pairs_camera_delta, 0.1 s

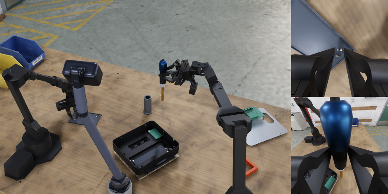R 74 -101 1614, -88 6 47, 34 -60 72, 29. L -365 100 1884, 2 77 63, -92 27 -30, 18. Camera 1282, -2 -78 -63

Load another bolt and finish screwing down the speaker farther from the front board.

R: rotation rx=+0.0 ry=+0.0 rz=-0.1 grip=-5 | L: position x=+0 y=+5 z=+4 rotation rx=-0.2 ry=-0.4 rz=-0.2
